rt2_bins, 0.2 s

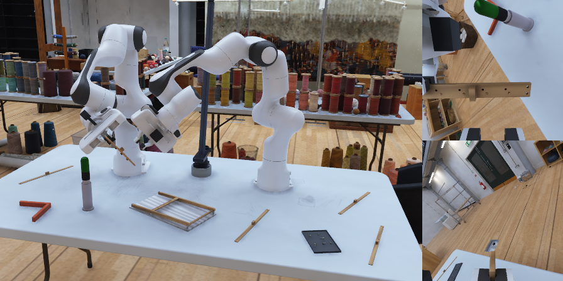R 567 -221 339, 76 64 -9, 45 -62 -64, 4. L 508 -115 310, 39 -66 -64, -47 46 -75, 22. Camera 1976 465 808, -93 -20 -30, -21 98 2

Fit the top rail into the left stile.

0 125 137 118 130 128 127 255 128 128 128 128 128 128 186
